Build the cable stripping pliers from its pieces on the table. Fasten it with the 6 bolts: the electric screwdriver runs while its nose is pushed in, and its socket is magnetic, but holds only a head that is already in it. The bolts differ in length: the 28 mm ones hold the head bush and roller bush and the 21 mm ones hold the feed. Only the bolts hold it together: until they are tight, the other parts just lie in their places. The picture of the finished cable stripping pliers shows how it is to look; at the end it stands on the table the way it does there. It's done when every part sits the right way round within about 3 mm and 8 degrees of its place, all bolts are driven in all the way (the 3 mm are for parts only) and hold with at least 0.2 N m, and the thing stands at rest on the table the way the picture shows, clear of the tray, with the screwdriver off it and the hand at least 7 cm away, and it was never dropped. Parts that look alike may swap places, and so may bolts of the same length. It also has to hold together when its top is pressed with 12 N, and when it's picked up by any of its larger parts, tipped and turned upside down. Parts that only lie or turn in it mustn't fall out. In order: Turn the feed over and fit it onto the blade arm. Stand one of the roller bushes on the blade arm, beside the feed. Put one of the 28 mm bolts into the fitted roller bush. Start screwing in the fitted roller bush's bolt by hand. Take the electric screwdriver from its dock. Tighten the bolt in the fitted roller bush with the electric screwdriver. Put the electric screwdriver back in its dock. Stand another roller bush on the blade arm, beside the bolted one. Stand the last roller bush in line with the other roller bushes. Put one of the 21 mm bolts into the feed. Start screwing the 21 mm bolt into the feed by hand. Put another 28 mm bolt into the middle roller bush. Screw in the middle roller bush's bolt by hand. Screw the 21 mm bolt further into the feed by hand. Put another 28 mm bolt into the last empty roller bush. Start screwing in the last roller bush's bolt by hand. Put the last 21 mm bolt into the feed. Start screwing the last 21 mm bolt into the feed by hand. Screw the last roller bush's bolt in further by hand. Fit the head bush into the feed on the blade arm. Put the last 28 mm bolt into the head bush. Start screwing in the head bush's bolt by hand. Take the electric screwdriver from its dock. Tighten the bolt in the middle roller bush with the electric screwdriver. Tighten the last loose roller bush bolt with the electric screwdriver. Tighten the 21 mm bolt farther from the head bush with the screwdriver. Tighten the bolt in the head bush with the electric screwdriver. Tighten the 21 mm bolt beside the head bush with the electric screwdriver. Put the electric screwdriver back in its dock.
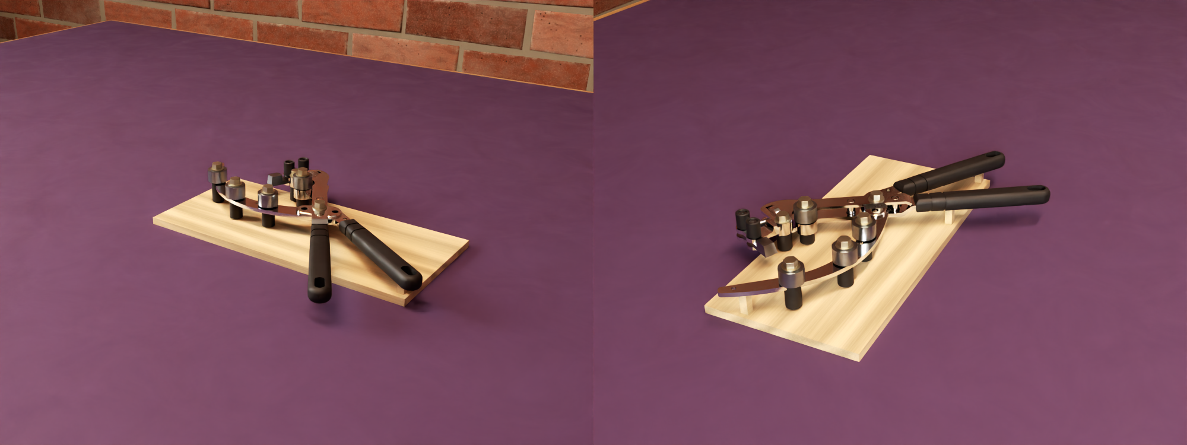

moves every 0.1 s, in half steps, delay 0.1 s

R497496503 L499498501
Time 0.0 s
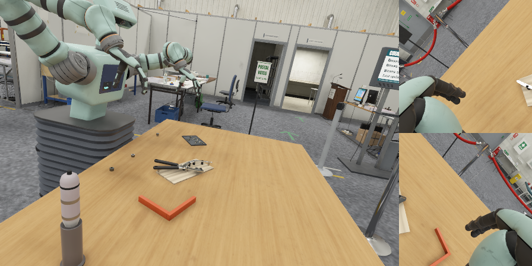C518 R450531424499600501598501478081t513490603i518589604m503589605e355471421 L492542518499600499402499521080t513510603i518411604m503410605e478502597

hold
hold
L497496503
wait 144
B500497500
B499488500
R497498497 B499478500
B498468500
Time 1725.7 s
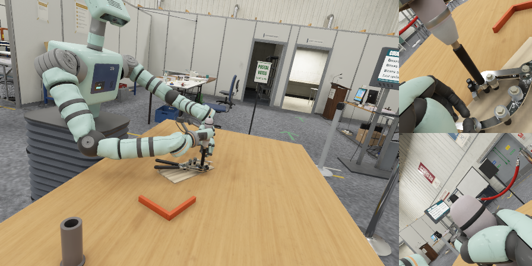C518 R519569480510489599599493489000t531555586i516528562m504528561e418583431 L519605484480597488446500584000t514469590i515453592m505464562e469558567

hold
hold
Rt497509494
hold
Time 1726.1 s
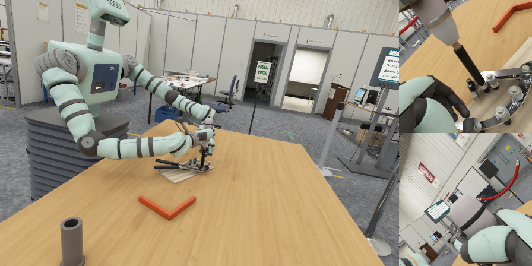C518 R519569480510489599599493489000t531555586i516528562m504528561e418583431 L519605484480597488446500584000t514469590i515453592m505464562e469558567

R497502500
Ri501508481
hold
hold
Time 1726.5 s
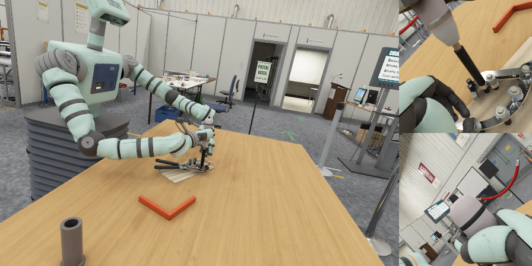C518 R519569480510489599599493489000t531555586i516528562m504528561e418583431 L519605484480597488446500584000t514469590i515453592m505464562e469558567

Rt498508494m500512485
R499500499
hold
hold
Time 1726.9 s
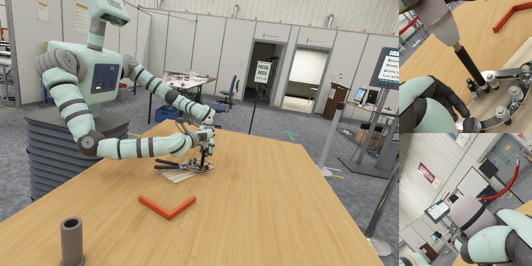C518 R519569480510489599599493489000t531555585i516528562m504528561e418583431 L519605484480597488446500584000t514469590i515453592m505464562e469558567

hold
R499502499
hold
Rm501512485
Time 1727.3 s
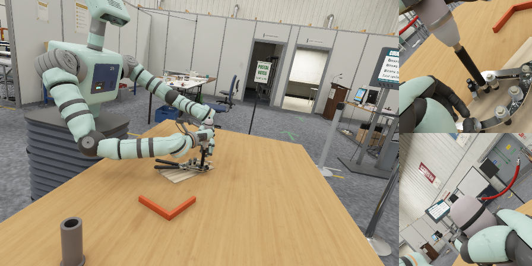C518 R519569480510489599599493489000t531555585i516528562m504527561e418583432 L519605484480597488446500584000t514469590i515453592m505464562e469558567

hold
R499502499
hold
R500502500m500512485
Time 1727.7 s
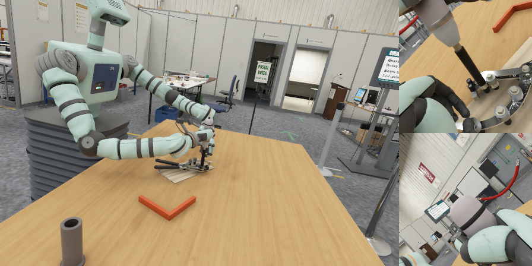C518 R519570480510489599599493489000t531555585i516528562m505527561e418583432 L519605484480597488446500584000t514469590i515453592m505464562e469558567

hold
R499502499
Rt497507496
Rm499512485
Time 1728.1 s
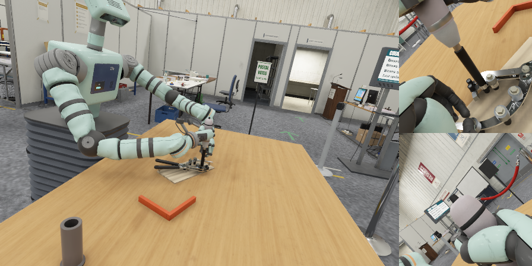C518 R519570480510489599599493489000t531555585i516528562m504527561e418583432 L519605484480597488446500584000t514469590i515453592m505464562e469558567

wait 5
Ri502508481
hold
L499498501
L499500501
R497498500t497507496 L497502500
R497496500 L497506500
R499494499 L499506501
